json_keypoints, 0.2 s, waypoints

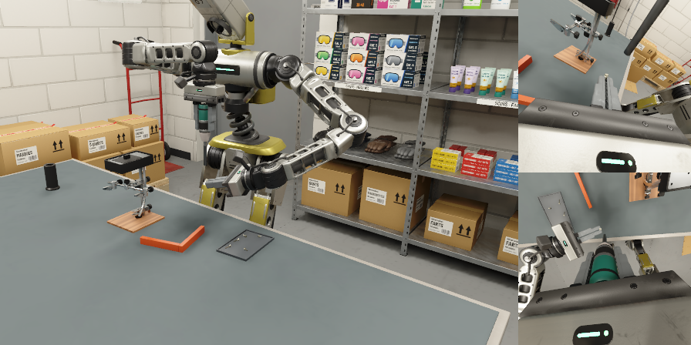R 384 104 297, 1 0 -100, 0 -100 0, 34. L 391 126 126, 9 -96 -27, -97 -14 19, 2. Base. Camera 1419 835 595, -83 -44 -33, -48 88 2
{"right": {"points": [382.6, 104.6, 417.1, 383.6, 131.0, 297.0, 383.7, 77.0, 297.2]}, "left": {"points": [380.7, 241.4, 159.0, 380.4, 124.9, 128.5, 401.6, 127.9, 124.3]}, "base": [0.0, 0.0, 0.000]}

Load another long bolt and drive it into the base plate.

{"right": {"points": [381.8, 105.0, 408.5, 382.8, 114.6, 288.5, 382.8, 94.6, 288.6]}, "left": {"points": [373.1, 235.3, 156.5, 373.0, 117.1, 133.4, 393.2, 118.9, 132.7]}}
